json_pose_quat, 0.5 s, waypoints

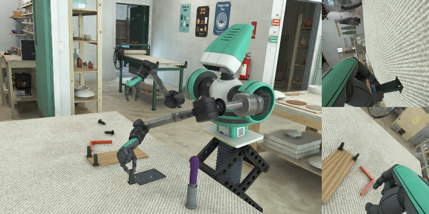R 402 -400 285, 0 0 -100, 100 0 0, 19, tips 15 23 125, 15 71 126, 6 43 74, -10 40 66, -21 39 60. L 627 107 112, 4 80 -61, -100 5 0, 3, tips 16 -33 124, 16 -56 126, 7 -45 63, -10 -43 56, -22 -42 51. Base. Camera 1093 1150 686, -48 -84 -25, -87 49 5
{"right": {"position": [0.402, -0.400, 0.285], "rotation": [0.002, 0.707, 0.707, -0.001], "gripper": 0.019, "thumb": [0.015, 0.023, 0.125], "index": [0.015, 0.071, 0.126], "middle": [0.006, 0.043, 0.074], "ring": [-0.010, 0.040, 0.066], "little": [-0.021, 0.039, 0.060]}, "left": {"position": [0.627, 0.107, 0.112], "rotation": [0.322, -0.618, 0.649, 0.306], "gripper": 0.003, "thumb": [0.016, -0.033, 0.124], "index": [0.016, -0.056, 0.126], "middle": [0.007, -0.045, 0.063], "ring": [-0.010, -0.043, 0.056], "little": [-0.022, -0.042, 0.051]}, "base": [0.000, 0.000, 0.000]}

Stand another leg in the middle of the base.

{"right": {"position": [0.401, -0.400, 0.284], "rotation": [0.001, 0.707, 0.707, -0.001], "little": [-0.021, 0.039, 0.059]}, "left": {"position": [0.624, 0.107, 0.090], "rotation": [0.327, -0.630, 0.625, 0.325], "gripper": 0.000, "thumb": [0.017, -0.044, 0.121], "index": [0.018, -0.044, 0.121]}}
